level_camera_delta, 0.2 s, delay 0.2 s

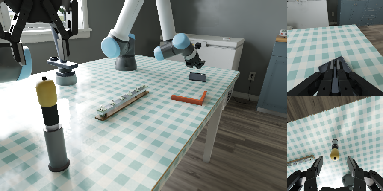R -176 66 345, 0 100 1, -75 0 -67, 63. L 336 277 1141, 55 58 60, 74 0 -67, 5. Camera 342, 1 39 92, 100 -3 0

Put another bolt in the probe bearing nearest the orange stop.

R500500500500500500500 L446480443490517523499
